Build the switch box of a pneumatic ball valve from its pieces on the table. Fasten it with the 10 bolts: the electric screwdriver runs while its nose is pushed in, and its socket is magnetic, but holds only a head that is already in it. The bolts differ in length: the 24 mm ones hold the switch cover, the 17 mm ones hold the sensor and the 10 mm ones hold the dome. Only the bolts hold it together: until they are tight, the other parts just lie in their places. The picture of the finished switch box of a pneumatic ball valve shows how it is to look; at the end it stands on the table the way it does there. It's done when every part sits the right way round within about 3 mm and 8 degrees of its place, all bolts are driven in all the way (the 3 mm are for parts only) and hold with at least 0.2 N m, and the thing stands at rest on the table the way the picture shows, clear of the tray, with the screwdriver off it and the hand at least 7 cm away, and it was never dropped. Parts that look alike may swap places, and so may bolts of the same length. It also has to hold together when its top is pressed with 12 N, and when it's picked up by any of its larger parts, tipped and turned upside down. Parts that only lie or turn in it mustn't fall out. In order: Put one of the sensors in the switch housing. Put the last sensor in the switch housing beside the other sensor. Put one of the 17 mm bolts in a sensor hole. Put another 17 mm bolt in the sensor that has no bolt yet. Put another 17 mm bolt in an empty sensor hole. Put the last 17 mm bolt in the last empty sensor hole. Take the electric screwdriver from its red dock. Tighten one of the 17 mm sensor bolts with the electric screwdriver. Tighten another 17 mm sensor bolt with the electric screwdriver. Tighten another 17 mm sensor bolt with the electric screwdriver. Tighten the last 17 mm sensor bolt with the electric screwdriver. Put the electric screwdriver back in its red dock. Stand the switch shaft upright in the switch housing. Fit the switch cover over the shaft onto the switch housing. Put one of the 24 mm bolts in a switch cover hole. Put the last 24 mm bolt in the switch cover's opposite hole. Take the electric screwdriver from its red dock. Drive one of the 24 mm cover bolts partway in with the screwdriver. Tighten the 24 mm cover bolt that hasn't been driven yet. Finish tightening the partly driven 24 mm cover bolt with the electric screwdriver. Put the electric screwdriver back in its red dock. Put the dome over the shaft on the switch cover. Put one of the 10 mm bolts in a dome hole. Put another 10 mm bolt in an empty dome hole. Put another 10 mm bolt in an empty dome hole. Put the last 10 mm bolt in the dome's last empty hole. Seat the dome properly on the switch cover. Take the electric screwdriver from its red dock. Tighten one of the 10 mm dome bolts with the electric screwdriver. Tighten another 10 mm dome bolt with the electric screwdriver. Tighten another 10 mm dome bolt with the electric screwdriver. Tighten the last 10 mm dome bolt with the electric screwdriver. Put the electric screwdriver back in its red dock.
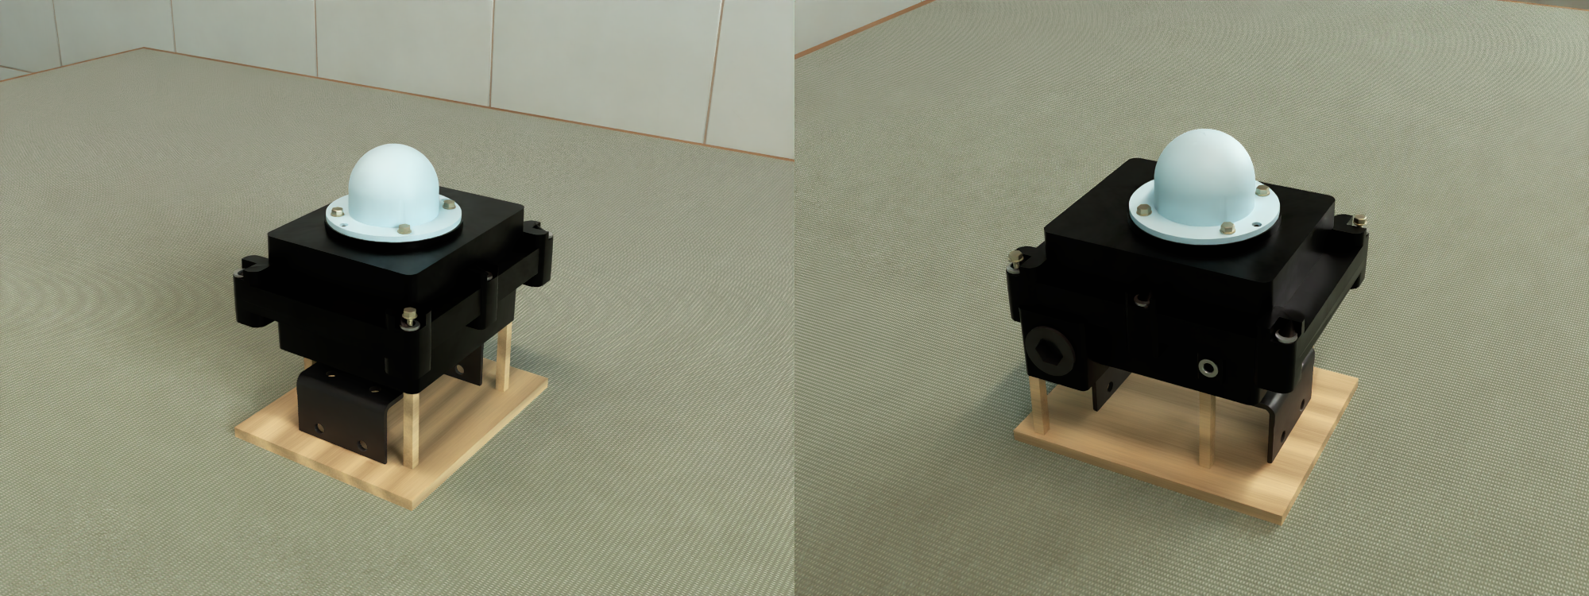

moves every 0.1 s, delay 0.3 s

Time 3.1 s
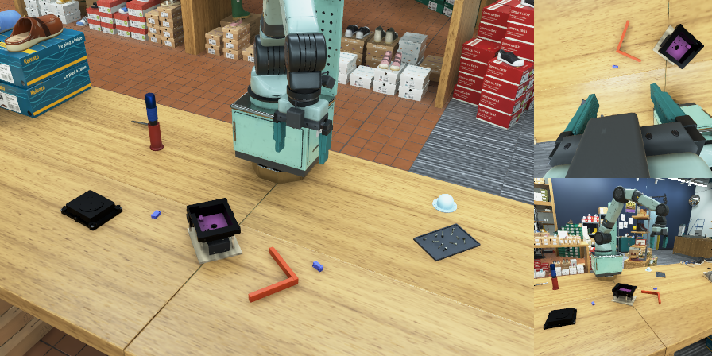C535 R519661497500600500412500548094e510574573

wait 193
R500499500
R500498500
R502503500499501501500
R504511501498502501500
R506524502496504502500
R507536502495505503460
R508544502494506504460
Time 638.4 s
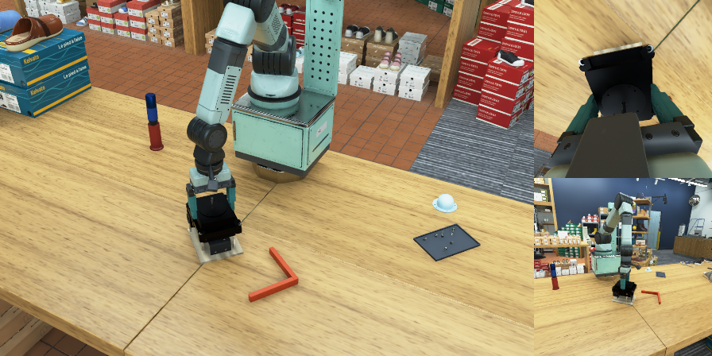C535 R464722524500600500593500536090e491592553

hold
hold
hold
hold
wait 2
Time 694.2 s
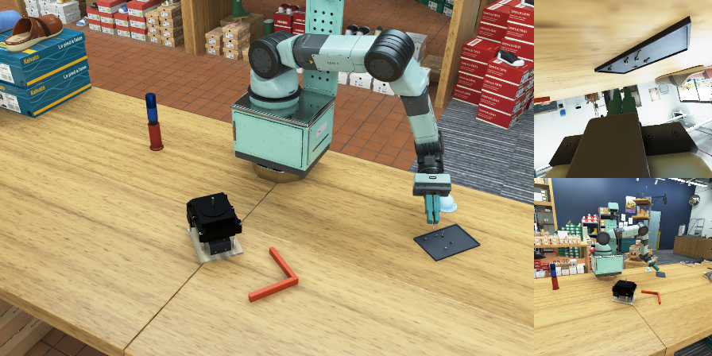C535 R606731525497551414600495494006e573628564

R465491494500483506500e463487472
R467492495501484508500e458489471
R467493495501484509500e458489474
R467493495502484509500
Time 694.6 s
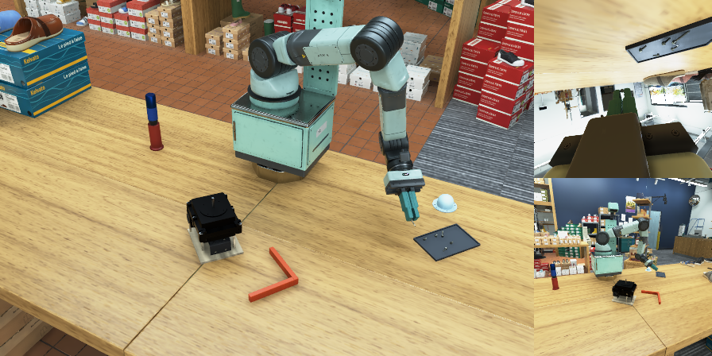C535 R592726523516550415598503520006e561620555

R466494496503485510500
R465494496504486511500
R463495495504487512500
R463495495505488513500
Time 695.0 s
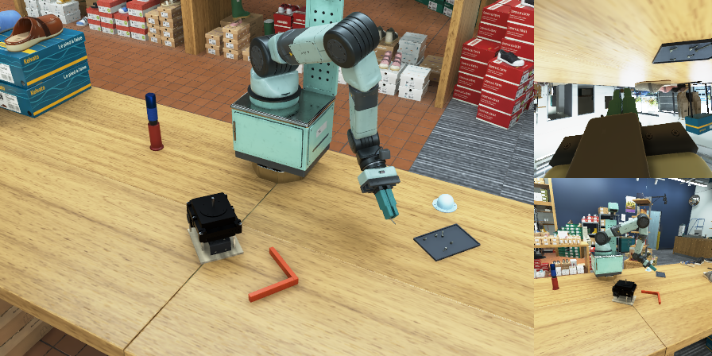C535 R579724521527554421591514540006e548615548

R464495496506489513500
R463495495507490514500e476472511
R463495495507490514500
R464495495508491514500
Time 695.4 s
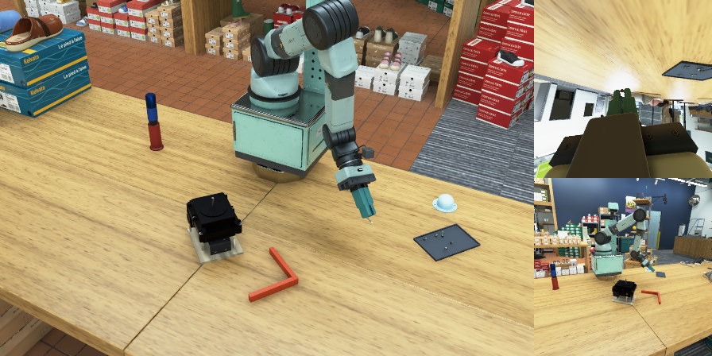C535 R564722519530565430577526558006e536605548

R464495495509493515500
R465495495509494515500
R464495496510494515500
R465496497511495514500
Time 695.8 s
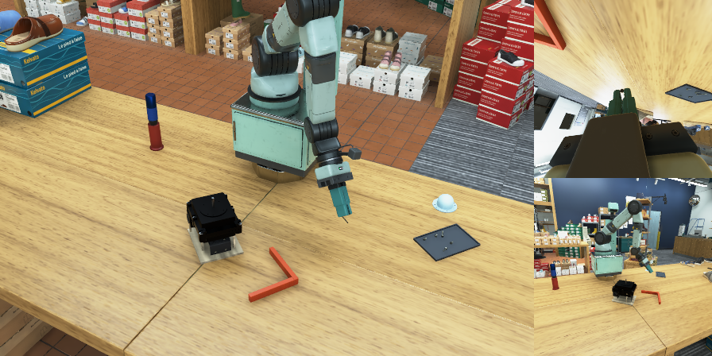C535 R548719517524578442562534571006e525594553

R465496498511496514500
R464496498511497514500
R464496498512498515500
R463496497512499515500
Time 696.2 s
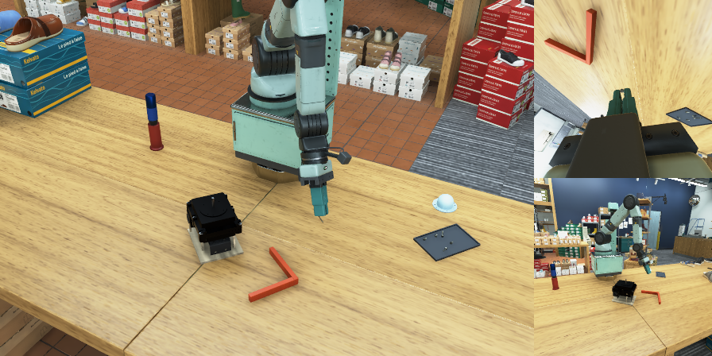C535 R532718515511589456548534581006e521586559

R464496497513500514500
R466498498513501513500
R466498498513501514500e514511493
R467498498513501513500
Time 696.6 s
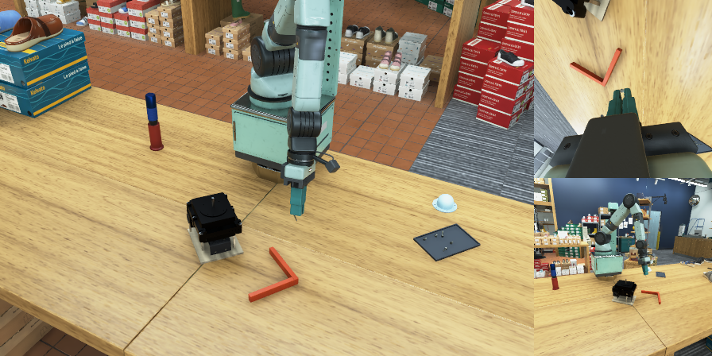C535 R515716514490596475538527588006e526585562

R466498498514502513500
R468500499514503512500
R468501499514504511500
R470502499513504510500
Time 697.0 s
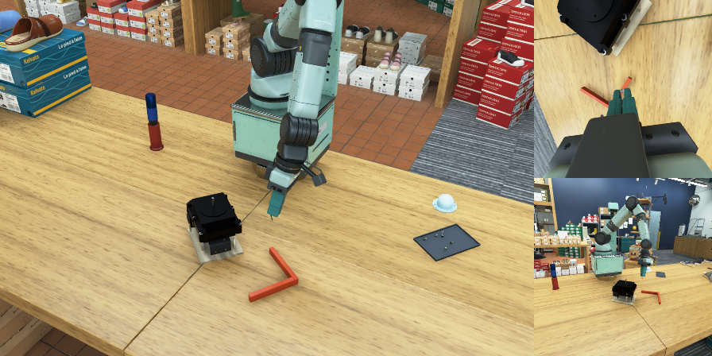C535 R500715513471596495536516592006e530590558

R474503499512503509500
R481505499508503507500
R488506499505502505500
R494506499503501503500
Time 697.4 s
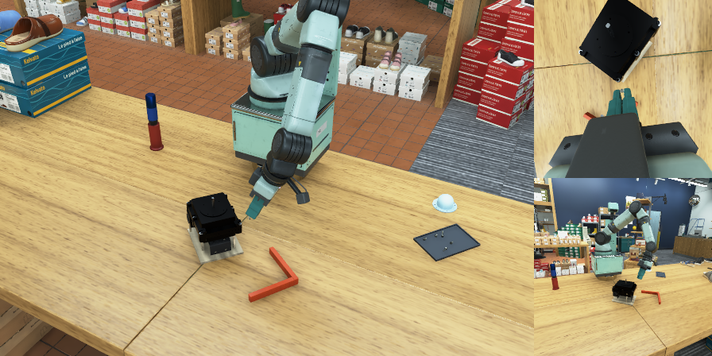C535 R488715513457589515539503592006e532599551

R498504499
R500502500
R500501500
hold
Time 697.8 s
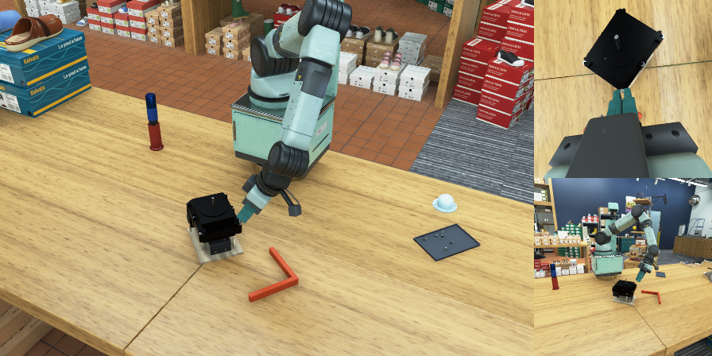C535 R484717513453586521541500591006e532603548

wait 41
R500501499
R500502499
R500502500
hold
hold
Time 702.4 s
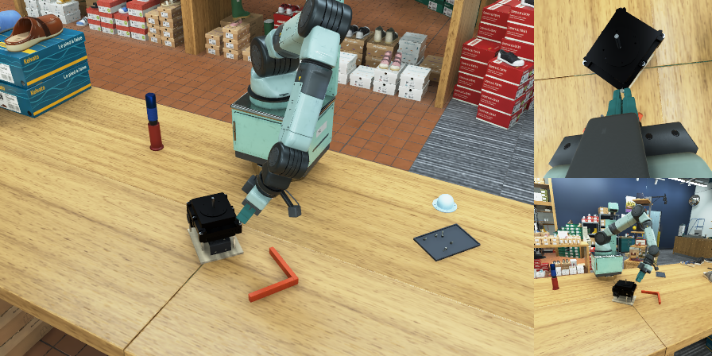C535 R484718512453586521541500591006e532604547

hold
R500501500
hold
hold
hold
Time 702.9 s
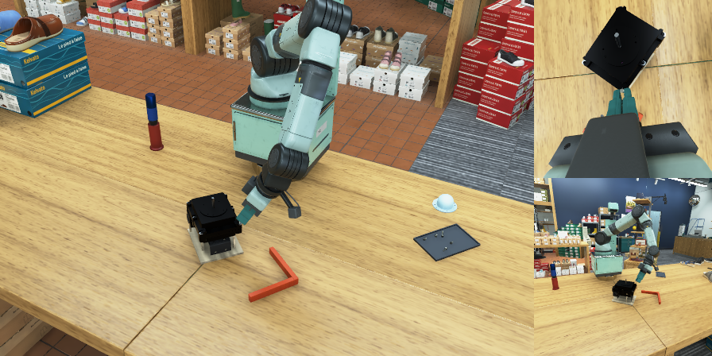C535 R484718513454586521541500591006e532604547

R500502500
R500503499
R500503499
R500503500
R500503500
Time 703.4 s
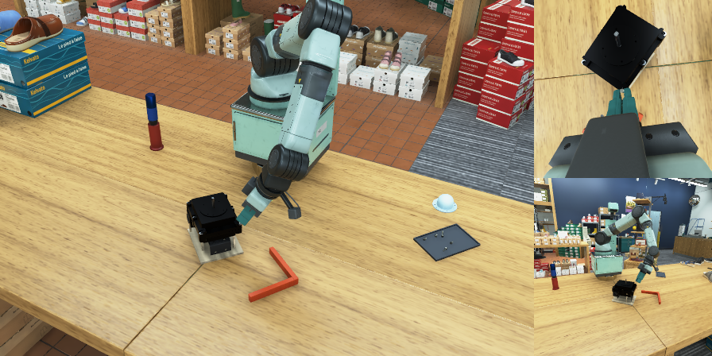C535 R484719512453586521541500591006e532605547

R500503500
R500503500
R500503500
hold
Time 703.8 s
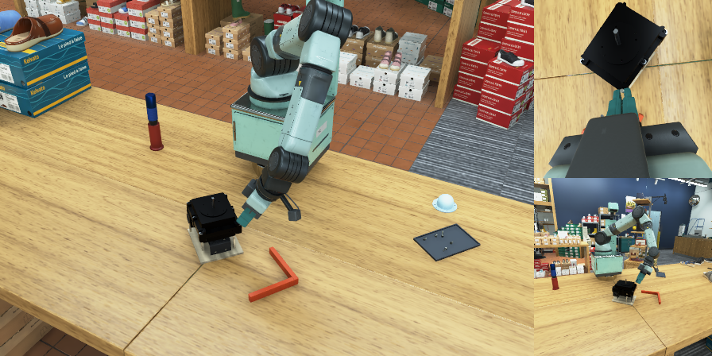C535 R484721512453586521541500591006e533606546

hold
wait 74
R500500500500500500514
R500500500500500500504
hold
